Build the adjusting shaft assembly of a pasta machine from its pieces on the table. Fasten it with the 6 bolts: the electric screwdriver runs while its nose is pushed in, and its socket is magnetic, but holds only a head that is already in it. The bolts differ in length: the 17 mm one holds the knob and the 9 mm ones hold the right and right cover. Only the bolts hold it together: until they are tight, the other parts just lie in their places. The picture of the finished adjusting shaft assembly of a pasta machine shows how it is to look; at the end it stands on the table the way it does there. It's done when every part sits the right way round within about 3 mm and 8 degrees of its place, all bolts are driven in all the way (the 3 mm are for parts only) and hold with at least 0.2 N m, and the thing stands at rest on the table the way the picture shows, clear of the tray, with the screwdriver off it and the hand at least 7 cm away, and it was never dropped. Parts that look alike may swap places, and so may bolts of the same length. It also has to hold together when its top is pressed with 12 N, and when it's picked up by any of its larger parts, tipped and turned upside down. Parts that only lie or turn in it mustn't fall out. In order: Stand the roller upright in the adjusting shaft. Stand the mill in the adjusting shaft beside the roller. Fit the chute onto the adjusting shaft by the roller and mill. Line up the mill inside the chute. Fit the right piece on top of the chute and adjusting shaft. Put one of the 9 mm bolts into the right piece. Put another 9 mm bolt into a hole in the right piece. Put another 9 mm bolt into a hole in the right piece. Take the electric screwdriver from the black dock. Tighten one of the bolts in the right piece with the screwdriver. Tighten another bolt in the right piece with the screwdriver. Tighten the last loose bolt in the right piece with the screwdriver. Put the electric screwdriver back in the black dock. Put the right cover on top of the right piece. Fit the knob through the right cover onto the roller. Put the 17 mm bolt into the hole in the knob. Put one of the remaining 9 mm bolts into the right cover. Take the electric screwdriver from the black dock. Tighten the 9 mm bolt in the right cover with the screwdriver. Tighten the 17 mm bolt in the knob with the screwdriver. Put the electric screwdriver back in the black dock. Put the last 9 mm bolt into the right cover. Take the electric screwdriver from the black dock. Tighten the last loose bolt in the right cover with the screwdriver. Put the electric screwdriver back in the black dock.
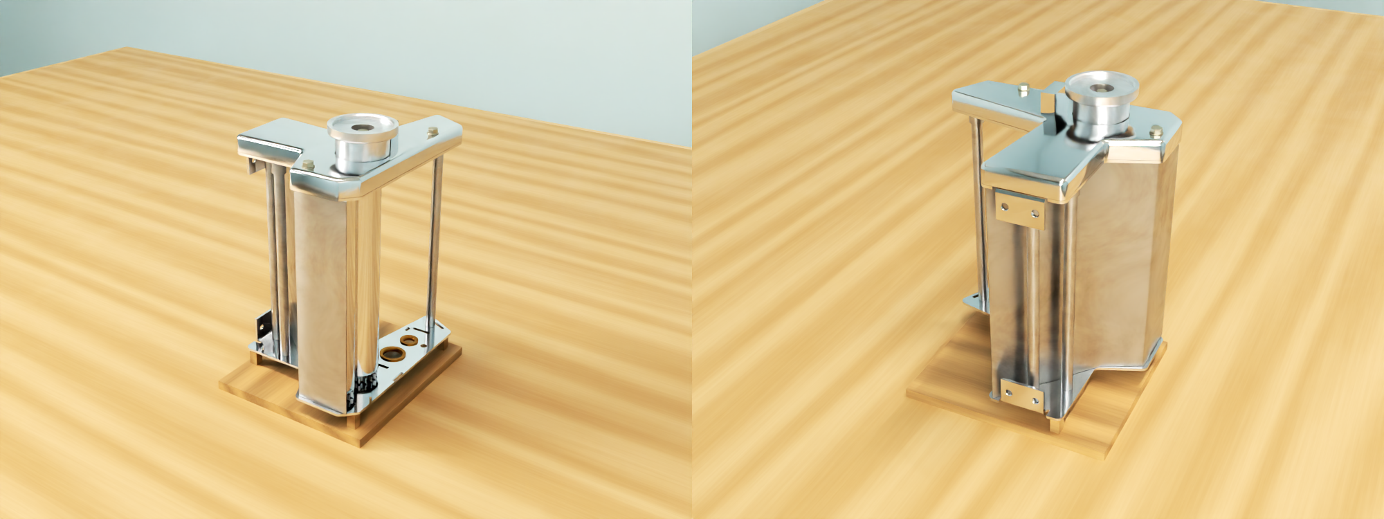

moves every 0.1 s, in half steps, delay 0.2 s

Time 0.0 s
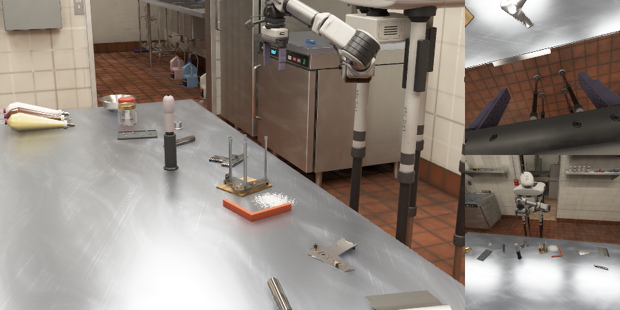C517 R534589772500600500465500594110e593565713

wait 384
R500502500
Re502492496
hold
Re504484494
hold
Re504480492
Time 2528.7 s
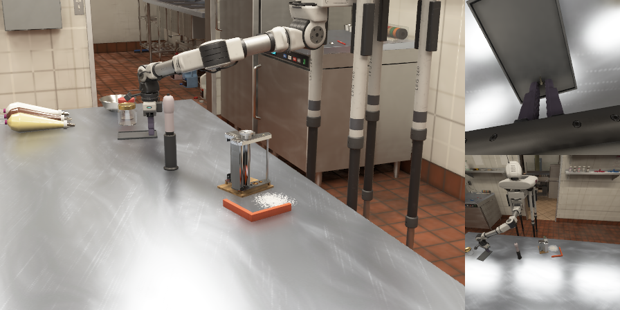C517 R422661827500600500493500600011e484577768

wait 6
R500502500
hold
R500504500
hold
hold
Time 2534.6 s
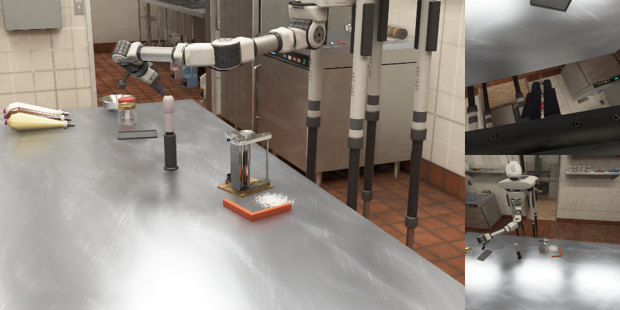C517 R436615811549565558434484574006e494575752

R523410463527472459500e543506459
R519424469521480469500
R513446478513486480500
R508468486508492488500
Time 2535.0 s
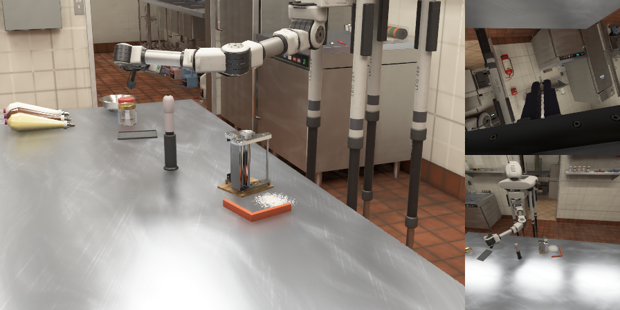C517 R441595803548534581415495553006e502577743

R504486494
hold
hold
R500500500
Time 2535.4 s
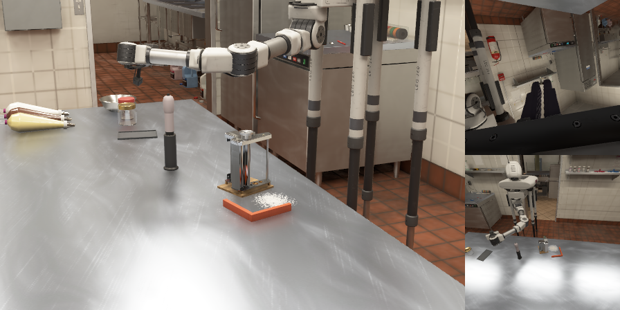C517 R443587799546523586412500547006e506577740

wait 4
B500502500
B500505500
B500508500
B500511500
B500515500
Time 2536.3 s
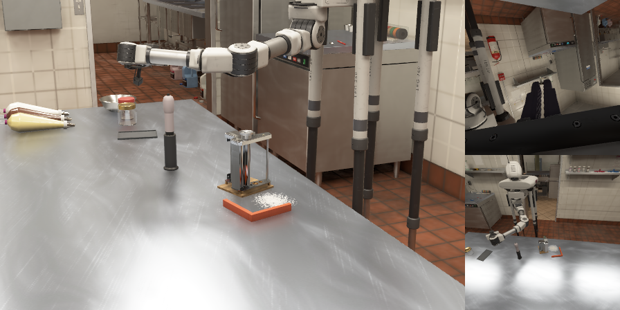C517 R443587799546524586412500547006e506577739

B500518500
B500521500
B500523500
B500526500
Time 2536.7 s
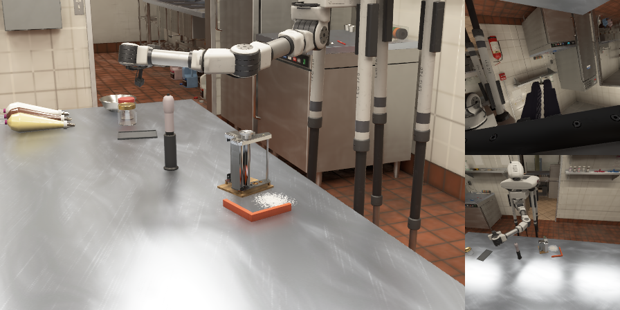C517 R445587793546524586412500547006e509577734

B500529500
B500532500
B500534500
B500535500
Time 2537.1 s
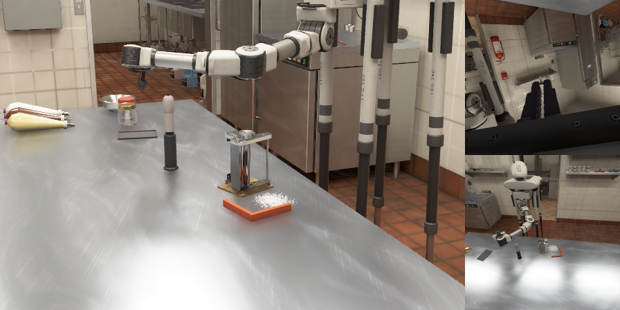C517 R449587783546524586412500547006e513577723

B500537500
B500539500
B499541500
B499543501
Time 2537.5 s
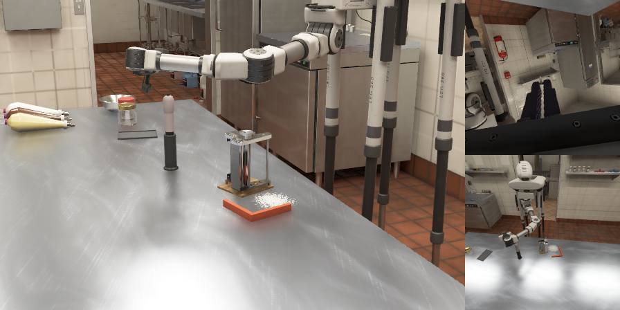C517 R455587768546524586412500547006e518577709

B500544501
B500544500
B500545500
B500546500
